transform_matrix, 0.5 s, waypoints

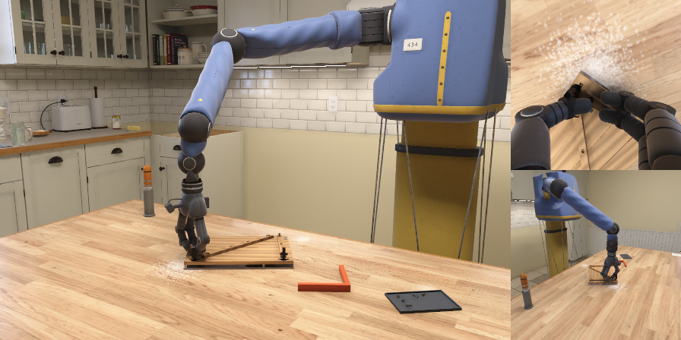R 852 -474 39, 0 0 -100, -43 -90 0, 11, tips 0 -18 159, 15 16 160, -15 16 160. Base. Camera 1840 362 523, -83 -52 -19, -53 85 0
matrix: 0.902 -0.431 0.000 0.852 -0.431 -0.902 0.003 -0.474 -0.001 -0.002 -1.000 0.039; gripper: 0.011; thumb: 0.000 -0.018 0.159; index: 0.015 0.016 0.160; middle: -0.015 0.016 0.160
base: 0.000 0.000 0.000

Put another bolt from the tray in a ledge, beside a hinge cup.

matrix: 0.902 -0.431 -0.001 0.850 -0.431 -0.902 0.003 -0.471 -0.002 -0.002 -1.000 0.051; gripper: 0.012; middle: -0.015 0.017 0.160
